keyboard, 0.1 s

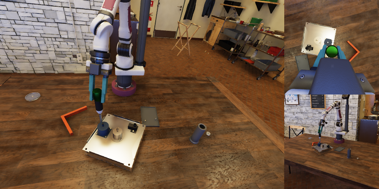R -134 343 381, -6 94 -35, -98 0 17, 34. Camera 1329, 7 62 78, 99 -11 0

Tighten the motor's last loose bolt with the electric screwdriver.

> r1 x33
